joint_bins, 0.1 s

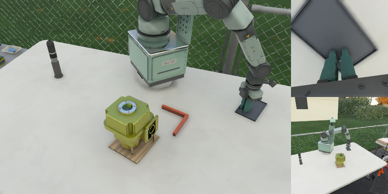R joints -103 66 26 94 -49 32 165, -261 403 15, 0 0 -100, 11 99 0, 13. Camera 514 995 810, -32 -69 -65, -91 42 0

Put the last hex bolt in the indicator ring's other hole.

128 128 128 128 128 128 128 0
